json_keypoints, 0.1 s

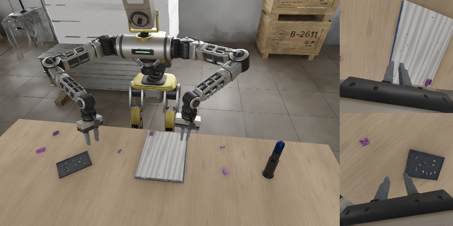R 481 -187 822, 24 -1 -97, 88 -42 22, 37. L 426 258 847, 12 -11 -99, 3 -99 12, 14. Base. Camera 1143 332 1590, -76 -15 -63, -17 99 -3
{"right": {"points": [453.0, -185.7, 938.4, 456.0, -175.0, 815.5, 506.3, -199.3, 828.0]}, "left": {"points": [411.5, 272.0, 965.3, 427.0, 241.4, 849.1, 425.9, 275.1, 845.0]}, "base": [0.0, 0.0, 0.000]}

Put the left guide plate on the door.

{"right": {"points": [469.6, -238.6, 939.7, 465.6, -223.7, 816.5, 518.9, -256.0, 827.2]}, "left": {"points": [415.4, 268.9, 970.9, 420.7, 231.2, 855.3, 434.5, 268.5, 850.7]}, "base": [-0.1, 0.0, 0.000]}
